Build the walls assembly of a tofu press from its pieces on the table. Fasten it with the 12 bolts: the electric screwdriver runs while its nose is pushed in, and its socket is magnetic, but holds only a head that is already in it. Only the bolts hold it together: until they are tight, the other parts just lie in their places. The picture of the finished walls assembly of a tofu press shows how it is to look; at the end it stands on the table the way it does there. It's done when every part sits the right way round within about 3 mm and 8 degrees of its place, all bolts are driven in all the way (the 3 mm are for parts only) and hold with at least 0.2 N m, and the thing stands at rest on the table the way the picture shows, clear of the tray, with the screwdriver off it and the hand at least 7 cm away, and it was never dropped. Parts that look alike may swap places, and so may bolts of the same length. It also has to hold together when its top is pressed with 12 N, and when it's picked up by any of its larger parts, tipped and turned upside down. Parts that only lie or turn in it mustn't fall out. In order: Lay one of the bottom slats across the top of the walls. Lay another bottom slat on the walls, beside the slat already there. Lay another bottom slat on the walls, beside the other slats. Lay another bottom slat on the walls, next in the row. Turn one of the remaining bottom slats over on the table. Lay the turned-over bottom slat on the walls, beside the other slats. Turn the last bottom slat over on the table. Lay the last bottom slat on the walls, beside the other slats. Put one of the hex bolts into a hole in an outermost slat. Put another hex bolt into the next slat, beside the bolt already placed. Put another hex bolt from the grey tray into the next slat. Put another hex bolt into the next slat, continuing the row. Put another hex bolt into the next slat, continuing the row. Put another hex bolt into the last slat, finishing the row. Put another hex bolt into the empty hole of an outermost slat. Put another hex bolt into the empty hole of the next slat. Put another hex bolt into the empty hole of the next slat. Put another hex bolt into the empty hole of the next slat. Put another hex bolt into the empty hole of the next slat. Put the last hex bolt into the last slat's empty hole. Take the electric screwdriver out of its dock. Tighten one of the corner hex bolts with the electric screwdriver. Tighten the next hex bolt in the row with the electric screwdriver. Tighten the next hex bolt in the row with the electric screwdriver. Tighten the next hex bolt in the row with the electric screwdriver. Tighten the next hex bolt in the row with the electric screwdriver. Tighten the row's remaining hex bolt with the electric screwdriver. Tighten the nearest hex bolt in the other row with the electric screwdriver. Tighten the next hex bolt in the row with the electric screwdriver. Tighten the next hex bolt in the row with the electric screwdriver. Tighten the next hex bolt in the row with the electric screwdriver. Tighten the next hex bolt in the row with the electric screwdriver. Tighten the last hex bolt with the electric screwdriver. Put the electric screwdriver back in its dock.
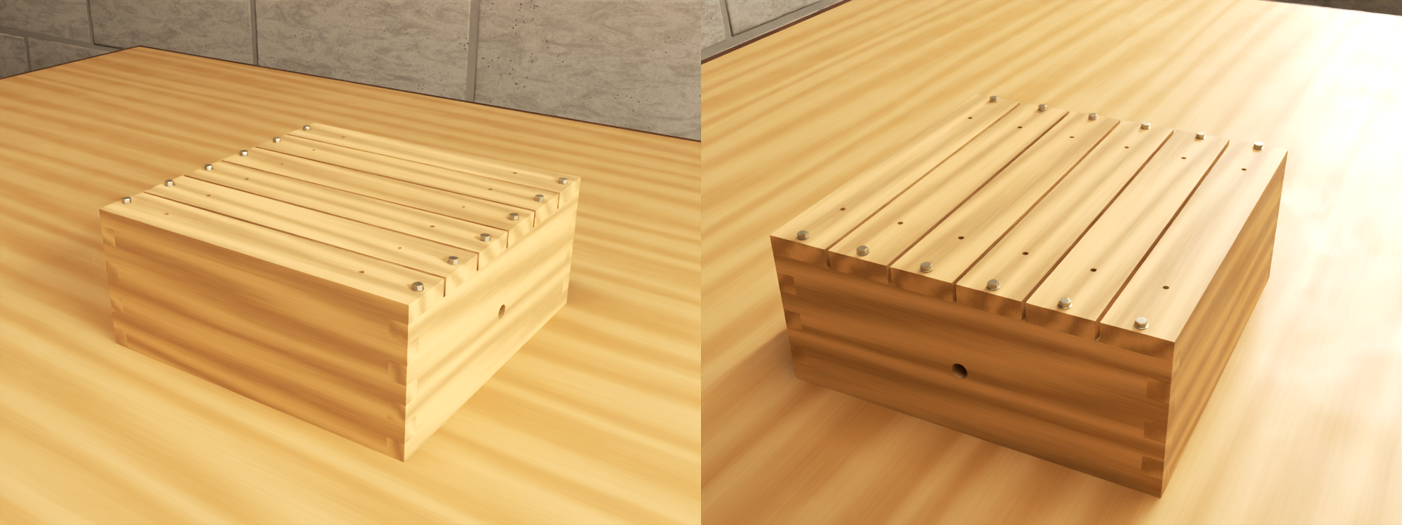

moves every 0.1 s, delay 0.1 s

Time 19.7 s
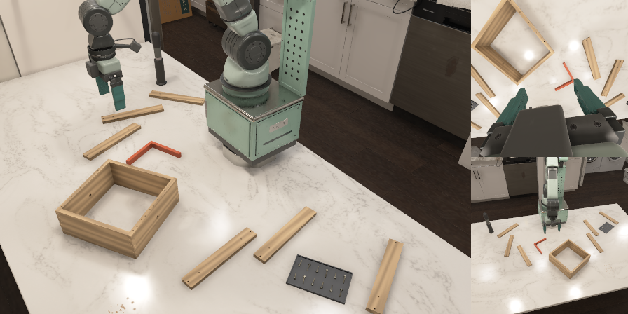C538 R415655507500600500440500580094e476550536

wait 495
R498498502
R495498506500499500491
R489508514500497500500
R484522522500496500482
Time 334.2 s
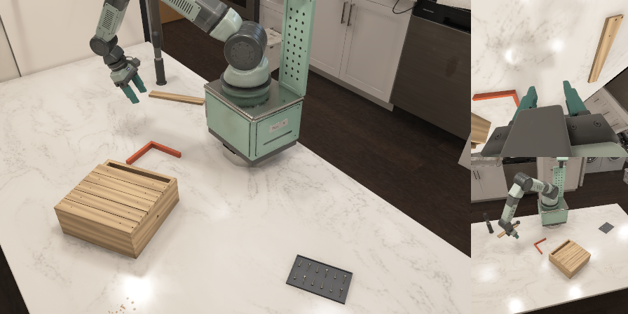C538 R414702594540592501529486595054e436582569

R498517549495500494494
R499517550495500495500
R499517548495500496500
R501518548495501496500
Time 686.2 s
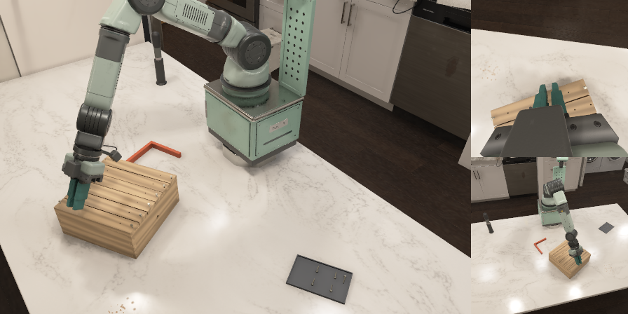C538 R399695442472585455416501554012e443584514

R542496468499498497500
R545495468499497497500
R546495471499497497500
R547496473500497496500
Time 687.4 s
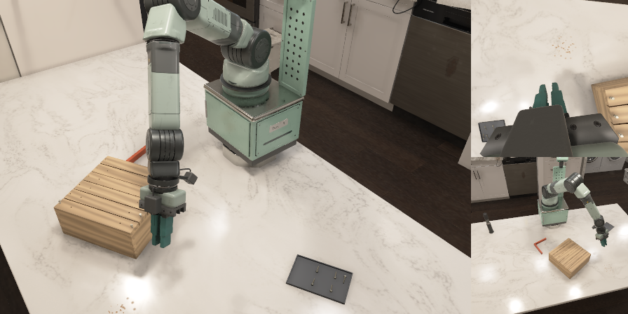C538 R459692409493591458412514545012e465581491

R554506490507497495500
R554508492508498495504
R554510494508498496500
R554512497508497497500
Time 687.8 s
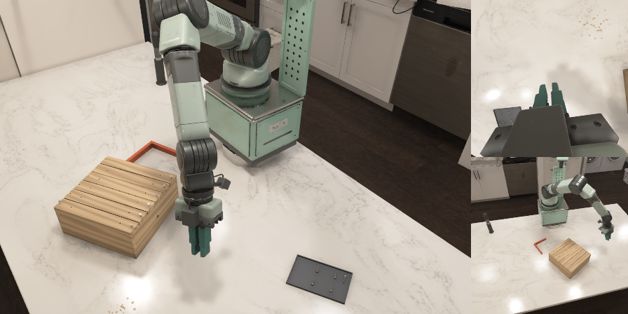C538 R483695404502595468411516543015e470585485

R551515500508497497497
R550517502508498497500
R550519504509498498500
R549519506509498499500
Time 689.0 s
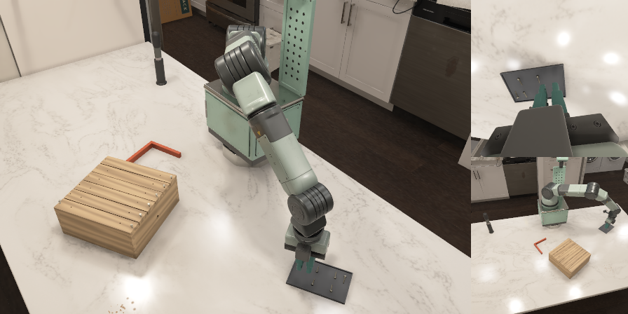C538 R544719413506600507408503539013e504610463

R519515508504499501500e513518496
R510511504
R504507501
R501503500500500500500
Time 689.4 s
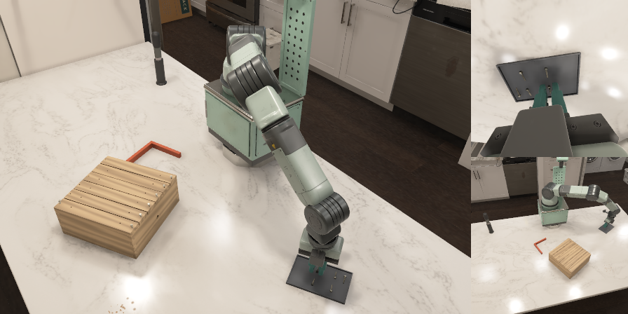C538 R551725415505599512407500538013e511617461

hold
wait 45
R500501500
R500503500
R501505500
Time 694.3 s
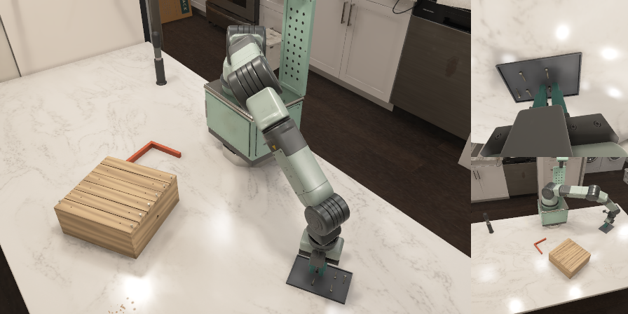C538 R551726415505599512407500538013e511618461

R501505500
R500503500
R500502500
R500502500
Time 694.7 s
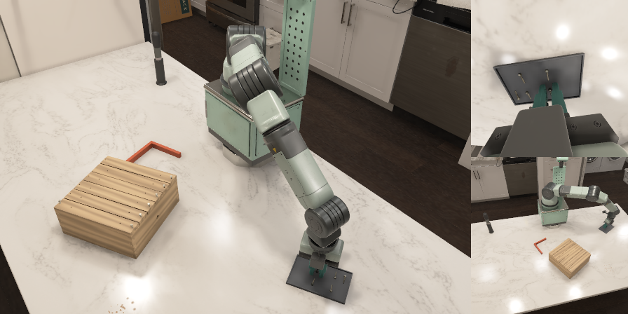C538 R551728415505599512407500538013e512619461

R500503500
hold
hold
R500502500
R500501500500500500487
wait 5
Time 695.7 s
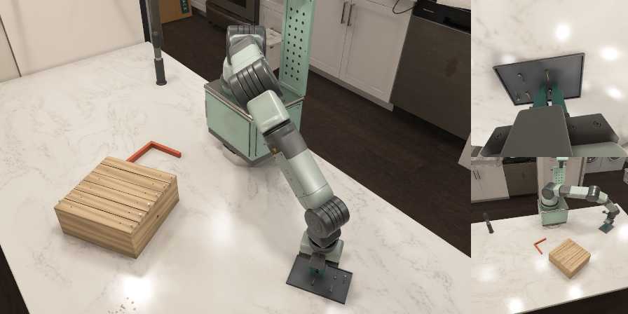C538 R552728415505599511407500538007e512619461

hold
hold
R499502500
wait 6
Re529486505
hold
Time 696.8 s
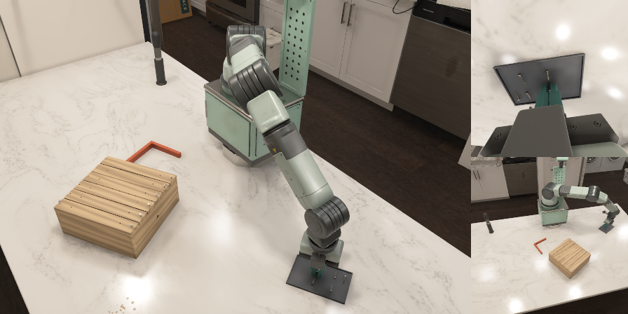C538 R552728415505599512407500538006e512619461

hold
R499502500
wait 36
R499501500
R498495499500501501500
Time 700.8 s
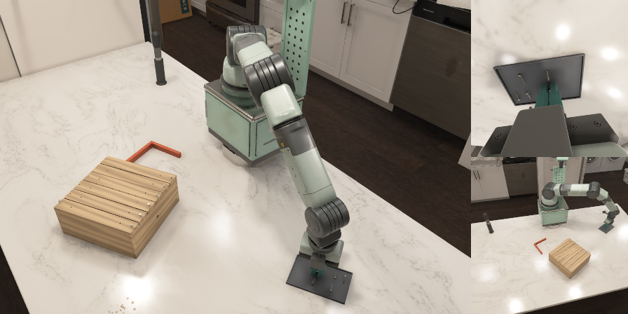C538 R552728415505599512407500538006e519616462

R495486497499502501500
R488476494499505503500
R479470492499508505500
R471466492499510506500
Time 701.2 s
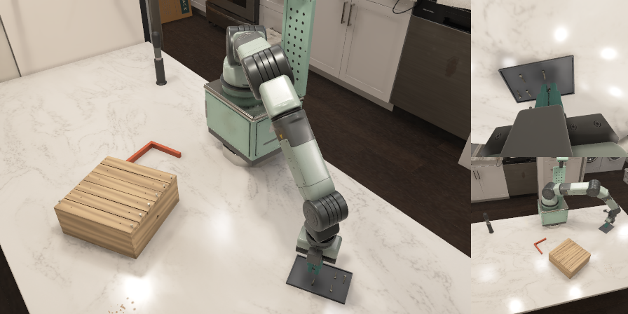C538 R548721414502599510410498543006e518611463

R464463491498512507500
R458466491498513509500
R455472490498514510500
R455478491498515510500
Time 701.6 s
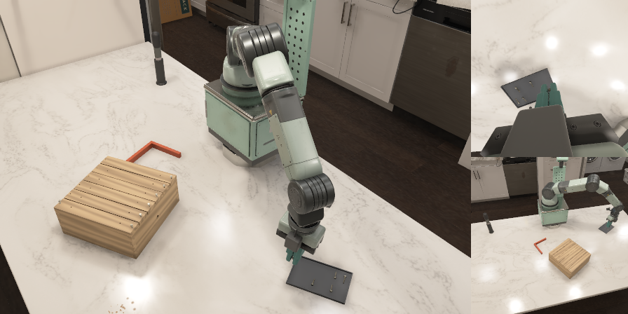C538 R532706410493599508419489558006e515600466

R454482491497516510500
R452486493497516511500
R452489496498516511500
R452491498498516511500
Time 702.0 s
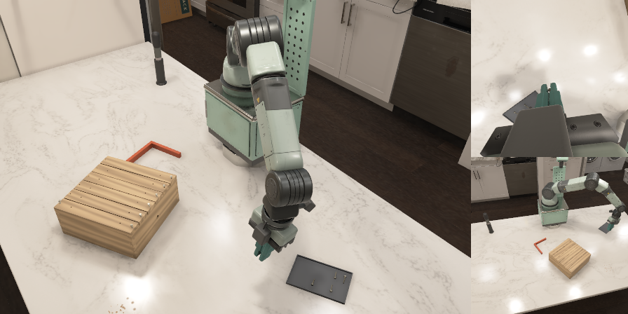C538 R509699407478597508440480578006e513595468

R452493500498516511500e492500500
R451495503498516511500
R451497505498515511500
R452497505498515511500
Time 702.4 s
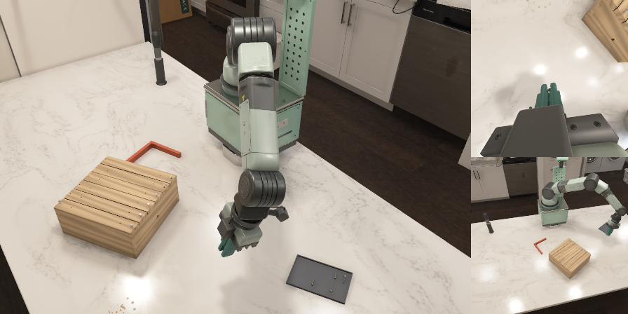C538 R491697408467594512461475589006e510595468

R452496506498515511500
R450495509499516511500
R451496511499516511500
R450497513499515511500
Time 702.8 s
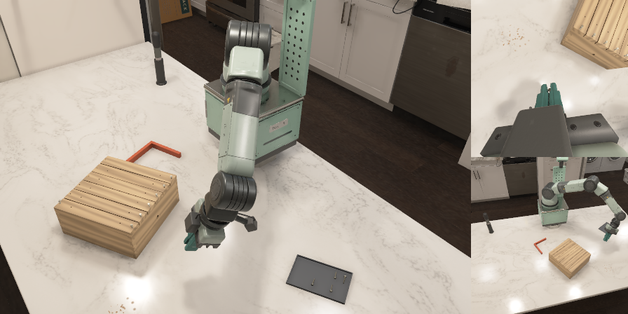C538 R467695413455587521490472596006e506598467

R451497513499514511500
R450498515499515512500
R453498516499515512500
R454499518500515512500
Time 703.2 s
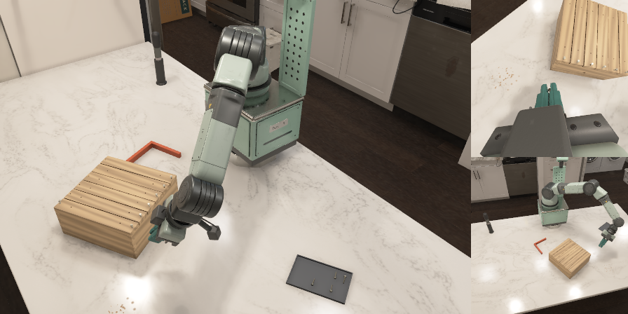C538 R449694418447580529513474596006e502602466

R454501522500515512500
R454502525500515512500
R456500526500514512500
R456499528501514513500
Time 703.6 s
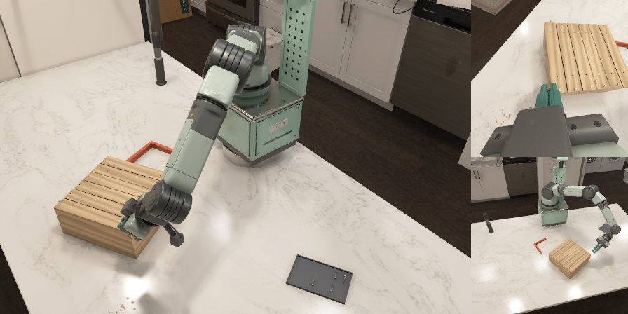C538 R430694428442570542538478590006e497608464

R456499529501514513500
R457498531501514513500
R457497534501514513500
R456497537502514513500e474517503
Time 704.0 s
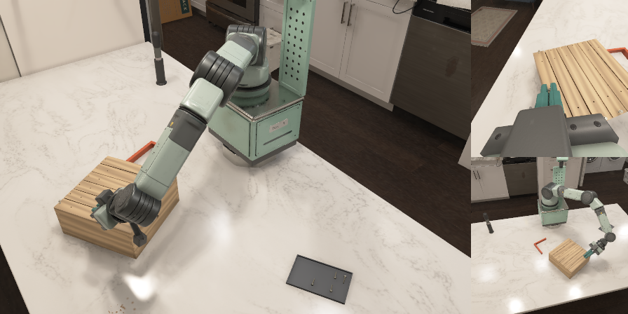C538 R411693441440558555559486579006e490616464

R457498538502514513500
R460500538503514513500
R465503535503512512500
R471505530503510511500
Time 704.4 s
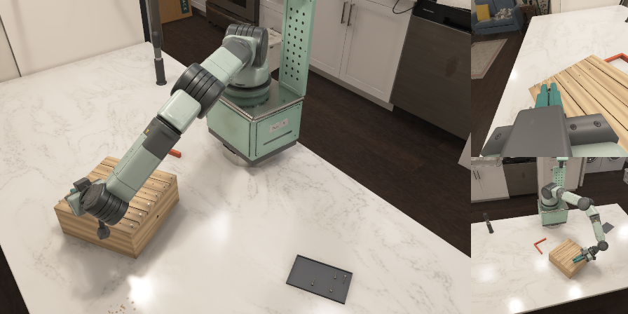C538 R394693458444545569576496565006e479624466

R479506525502508509500
R488507516501505505500
R494508507501502502500
hold
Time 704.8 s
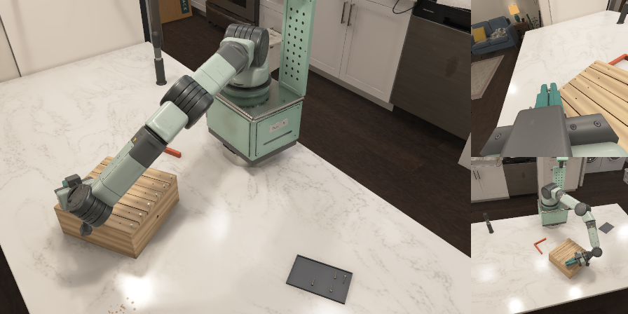C538 R386696467447537576583503556006e471634468

hold
hold
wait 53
R500501500
R499502499
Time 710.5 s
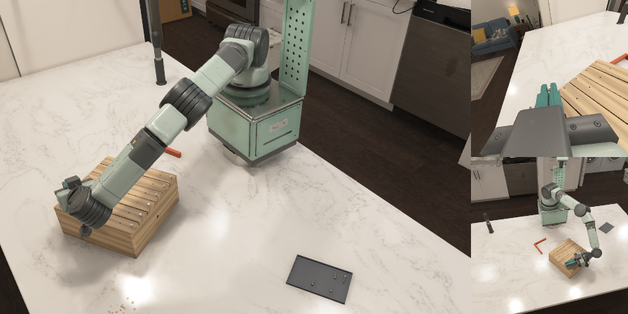C538 R386696467447537576583502556006e471635468

R498504498
R499505499
R500505499
R500504499
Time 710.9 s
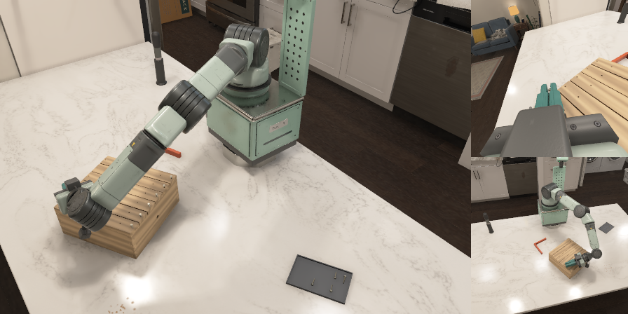C538 R385698466447537576583502556006e470637469

R500503500
R500503500
R500503500
R500502500
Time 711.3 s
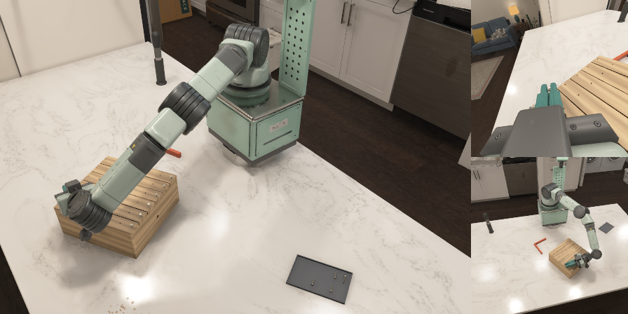C538 R385699466447537576583502556006e470638469

R500502500
R500502500
R500503500
hold
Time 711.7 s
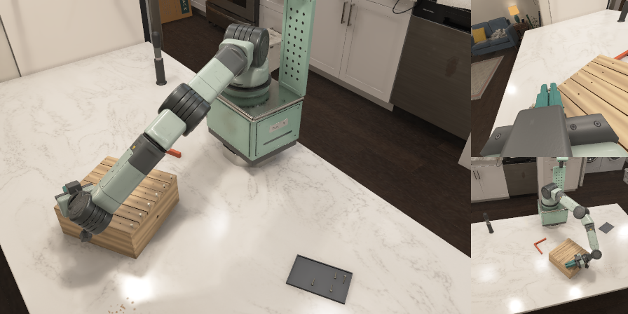C538 R385700466447536576583502556006e469639469

hold
hold
hold
Re502503499
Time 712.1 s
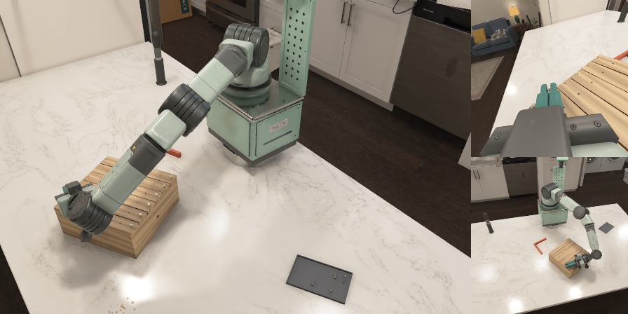C538 R385700466447536577583502556006e469639469

hold
R500503500499500500500
hold
hold
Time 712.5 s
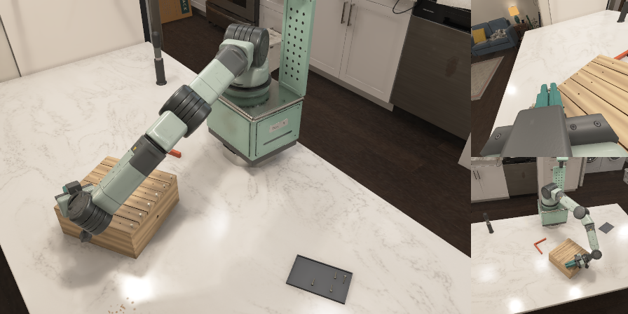C538 R385700466447536577583503556006e470640469

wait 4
R500503500499500500514
R500503500499500500506
hold
hold
hold
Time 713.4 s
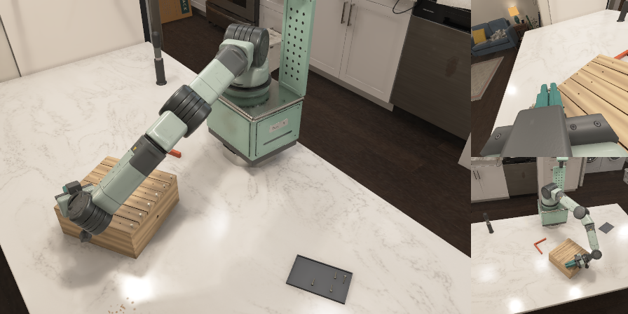C538 R385700466447536577583503556006e470640469

R501503500500500499500
hold
R500502501
R501501501
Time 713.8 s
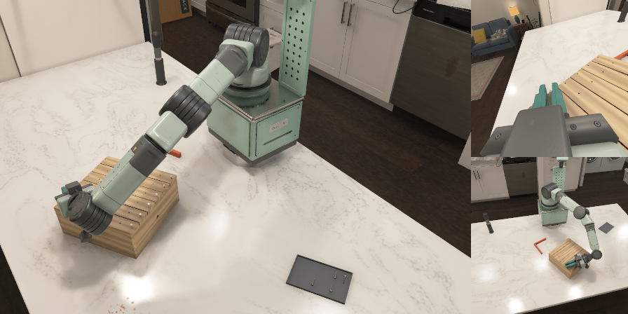C538 R385700466447536577583503556012e470640469

R501500500
hold
hold
hold
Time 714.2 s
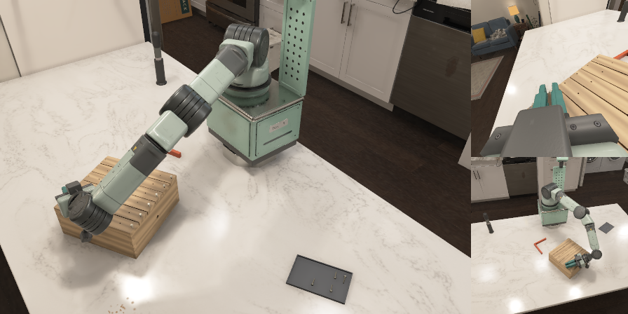C538 R386700466447536576583502556012e470640469

hold
hold
hold
hold
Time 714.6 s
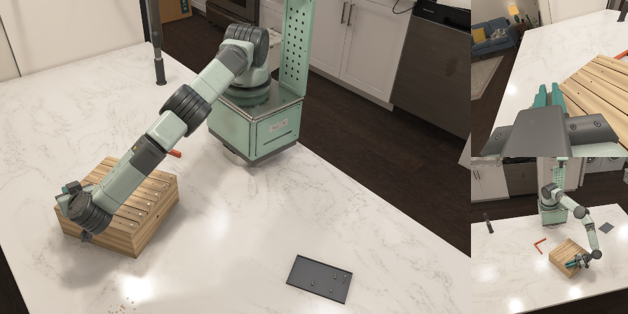C538 R386700466447537576583503556012e470640469

hold
hold
hold
hold
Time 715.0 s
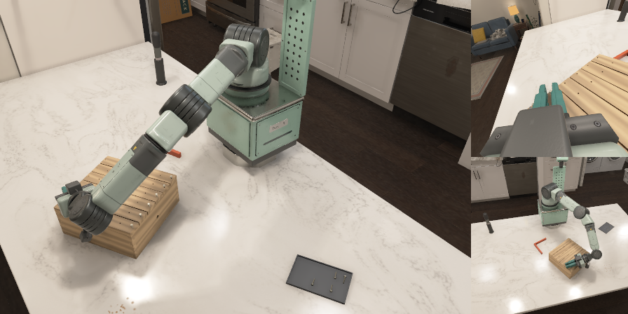C538 R386700466447537576583503556012e470639469

hold
hold
hold
hold
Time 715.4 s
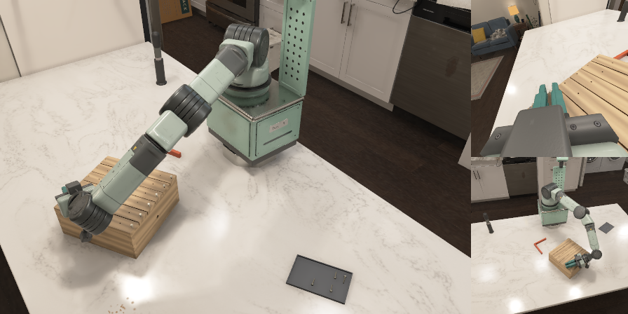C538 R386700466447537576583503556012e470640469

hold
hold
hold
hold
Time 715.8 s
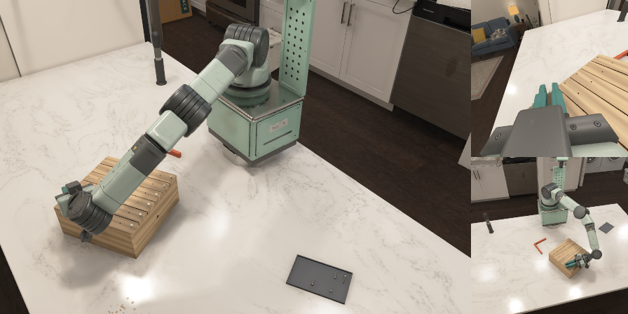C538 R386700466447537576583503556012e470640469

hold
hold
hold
hold
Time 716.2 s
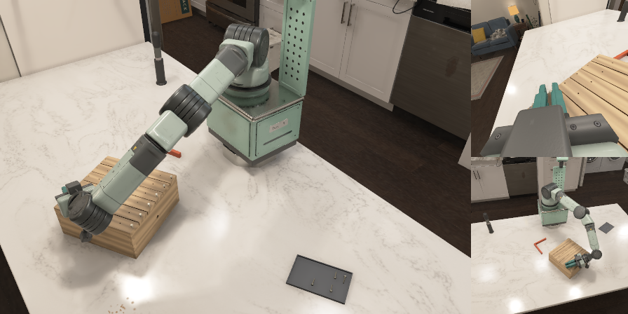C538 R386700466447537576583503556012e470640469

hold
hold
hold
hold
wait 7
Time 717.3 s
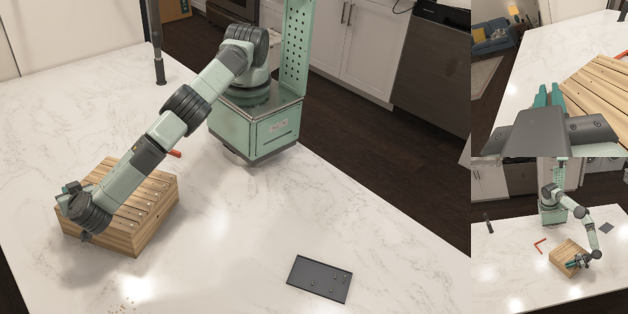C538 R386700466447537576583503556012e470640469

hold
hold
hold
hold
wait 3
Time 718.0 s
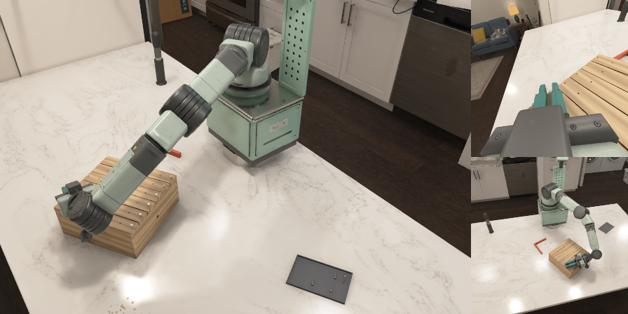C538 R386700466447537576583503556012e470640469

hold
hold
hold
hold
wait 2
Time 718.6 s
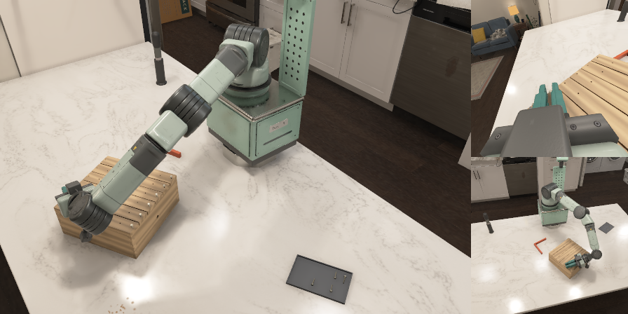C538 R386700466447537576583503556012e470640469

hold
hold
hold
hold
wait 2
